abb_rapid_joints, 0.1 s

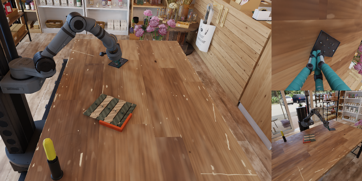R joints 17 -41 37 97 38 36 -62, 624 264 22, 19 50 -85, -66 70 27, 2. Torso joints 584. Base. Camera 623 -1090 802, 9 80 -60, 100 -6 6
MoveAbsJ [17.0,-41.1,37.4,96.6,38.0,36.2,-62.4], vmax, fine, tool0;
g_MoveTo 1.8;
Set_torso [584.3];
Set_base [0.0,0.0,0.0];

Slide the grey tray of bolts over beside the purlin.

MoveAbsJ [18.2,-40.5,37.5,97.1,36.8,36.6,-63.3], vmax, fine, tool0;
g_MoveTo 0.0;
